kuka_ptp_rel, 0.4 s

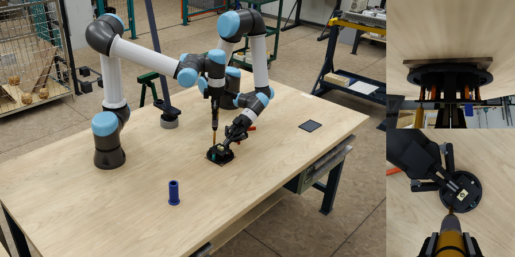R joints 38 1 108 109 90 -2, 358 -20 223, 0 0 -100, 64 -76 0, 30. L joints 9 24 141 177 33 105, 404 23 71, -2 -85 -53, 100 -2 0, 1. Camera 1393 -1133 1067, -62 59 -52, 68 73 0

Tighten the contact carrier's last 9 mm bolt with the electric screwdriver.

R: PTP_REL {A1 -0.20, A2 0.25, A3 -0.16, A4 0.08, A5 0.00, A6 -0.19}
R: GRIP(0.2)
L: PTP_REL {A1 0.01, A2 0.20, A3 -0.01, A4 0.19, A5 0.00, A6 0.01}
L: GRIP(2.6)
